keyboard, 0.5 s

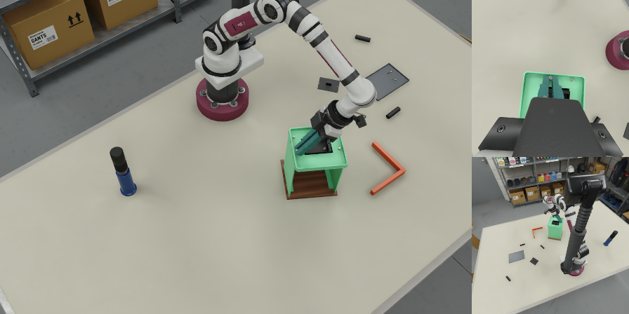R 176 1176 784, -50 86 -7, -10 2 99, 6. Camera 2135, 0 84 54, 100 0 0

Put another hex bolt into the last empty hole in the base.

> z12
